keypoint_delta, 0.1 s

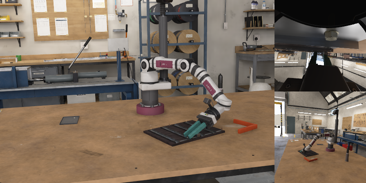R 213 422 1222, -77 44 -46, 51 -1 -86, 20. Camera 447, -1 18 98, 100 3 0

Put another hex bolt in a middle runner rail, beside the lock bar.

R500500500497500504502500496
